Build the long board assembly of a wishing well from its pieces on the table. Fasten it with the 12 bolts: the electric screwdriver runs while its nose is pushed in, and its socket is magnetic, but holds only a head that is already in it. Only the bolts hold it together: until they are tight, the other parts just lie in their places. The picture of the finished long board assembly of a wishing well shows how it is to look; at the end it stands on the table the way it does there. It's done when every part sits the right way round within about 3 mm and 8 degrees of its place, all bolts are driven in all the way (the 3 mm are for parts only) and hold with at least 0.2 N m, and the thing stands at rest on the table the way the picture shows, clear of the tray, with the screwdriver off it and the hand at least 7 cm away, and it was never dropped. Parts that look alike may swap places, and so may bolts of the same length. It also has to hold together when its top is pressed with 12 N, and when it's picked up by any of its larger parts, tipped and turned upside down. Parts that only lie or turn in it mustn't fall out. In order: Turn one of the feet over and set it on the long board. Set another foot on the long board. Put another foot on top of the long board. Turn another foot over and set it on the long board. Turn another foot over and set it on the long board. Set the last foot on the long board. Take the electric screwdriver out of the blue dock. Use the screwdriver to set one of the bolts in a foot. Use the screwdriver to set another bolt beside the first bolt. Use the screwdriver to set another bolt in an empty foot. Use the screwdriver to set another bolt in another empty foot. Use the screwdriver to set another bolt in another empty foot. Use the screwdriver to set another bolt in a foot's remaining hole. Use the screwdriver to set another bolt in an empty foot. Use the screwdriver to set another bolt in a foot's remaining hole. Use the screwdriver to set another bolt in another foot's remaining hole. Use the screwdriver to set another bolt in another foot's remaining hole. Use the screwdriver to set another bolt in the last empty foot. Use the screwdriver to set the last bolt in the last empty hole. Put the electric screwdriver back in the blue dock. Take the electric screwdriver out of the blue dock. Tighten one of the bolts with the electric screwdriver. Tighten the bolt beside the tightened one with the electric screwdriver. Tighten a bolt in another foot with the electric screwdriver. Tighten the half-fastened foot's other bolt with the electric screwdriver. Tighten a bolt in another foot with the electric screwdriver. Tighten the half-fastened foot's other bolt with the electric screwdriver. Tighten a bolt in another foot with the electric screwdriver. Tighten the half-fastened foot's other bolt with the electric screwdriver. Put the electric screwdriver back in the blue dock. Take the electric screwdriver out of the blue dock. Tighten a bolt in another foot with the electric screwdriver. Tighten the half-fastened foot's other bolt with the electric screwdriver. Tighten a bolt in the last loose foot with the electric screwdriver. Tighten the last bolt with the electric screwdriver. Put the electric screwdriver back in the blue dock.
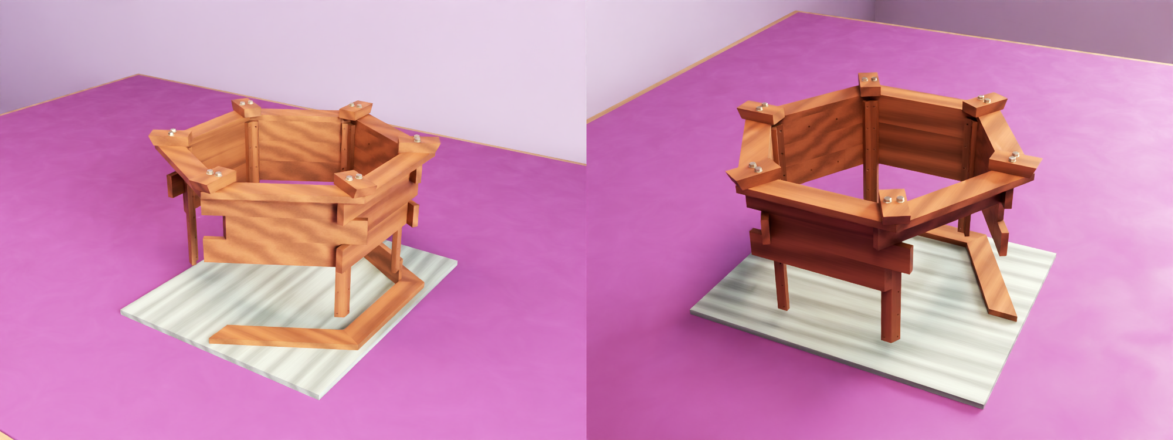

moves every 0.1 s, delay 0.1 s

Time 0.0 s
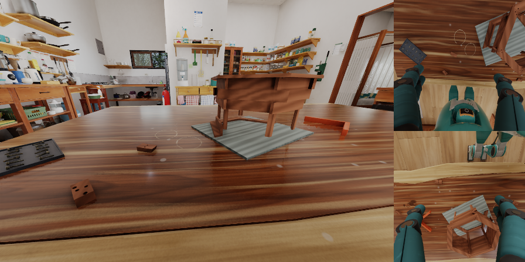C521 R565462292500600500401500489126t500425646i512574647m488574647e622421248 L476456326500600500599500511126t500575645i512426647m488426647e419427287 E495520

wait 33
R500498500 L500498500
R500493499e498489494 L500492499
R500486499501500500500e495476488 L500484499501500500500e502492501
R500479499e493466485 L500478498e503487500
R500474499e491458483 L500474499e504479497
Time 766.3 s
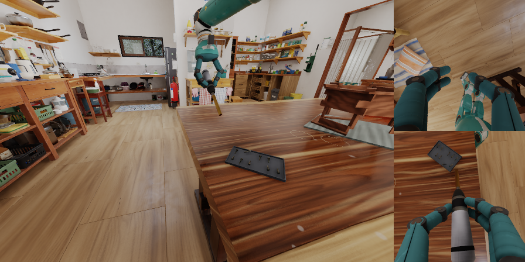C526 R512512380509591459402502483020t500480645i512517646m488518646e544451340 L351487189500600500520500598033t500526646i512476647m488476646e398448134 E456525

R545522485493523500500
R543520482494523500500
R542515481496523501500
R541518480496522501500
R535516481496519501500
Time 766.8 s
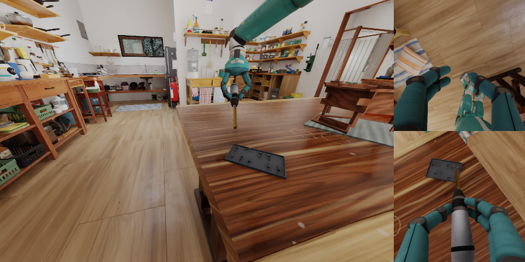C526 R535522372489585449404503526020t500480645i512517646m488518646e571450337 L351485189500600500520500598033t500526646i512476647m488476646e398446134 E456525

R529515483497516501500
R523515486498514501500
R516515490499510501500
R508515494
R503511498500501500500
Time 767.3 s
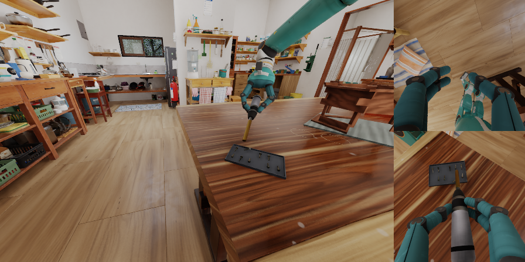C526 R549531363473582450415503553020t500480645i512517646m488518646e587449330 L351485189500600500520500598033t500526646i512476647m488476646e398446134 E456525

hold
R500500500
hold
hold
hold
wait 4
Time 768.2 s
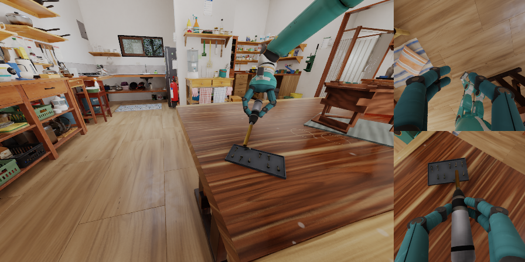C526 R550534363472582450415503553020t500480645i512517646m488518646e587450330 L351485189500600500520500598033t500526646i512476647m488476646e398446134 E456525

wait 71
R499500498
R498501495
R496501492
R495501490
R494502490
R495503491
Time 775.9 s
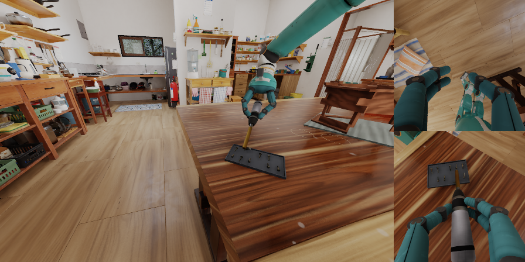C526 R548535360472582450415503553020t500480645i512517646m488518646e588449329 L351485189500600500520500598033t500526646i512476647m488476646e398446134 E456525

R496504492
R498504494
R498504495
R497502496
R498501497
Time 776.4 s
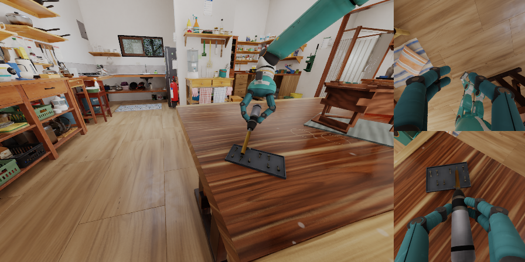C526 R546537356472582451415503553020t500480645i512517646m488518646e590449328 L351485189500600500520500598033t500526646i512476647m488476646e398446134 E456525

R499501498
hold
R499501499
R499501499
R499502498
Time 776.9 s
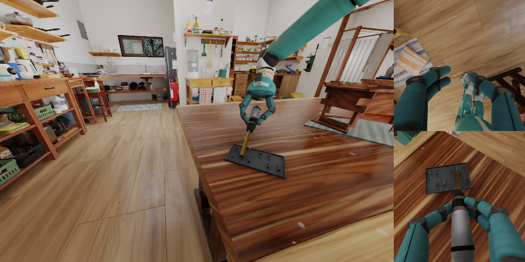C526 R546538355472582450415503553020t500480645i512517646m488518646e590449328 L351485189500600500520500598033t500526646i512476647m488476646e398446134 E456525

hold
hold
hold
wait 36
R499500500
R498500499
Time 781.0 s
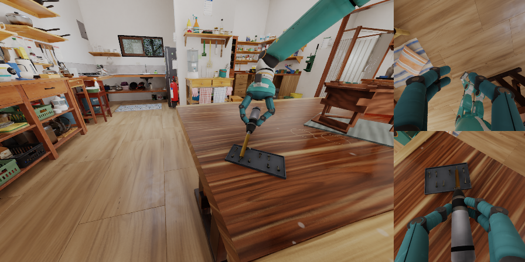C526 R545539354472582450415503553020t500480645i512517646m488518646e590449328 L351485189500600500520500598033t500526646i512476647m488476646e398446134 E456525

hold
R499499499
R498499498
R498499498
R499499498
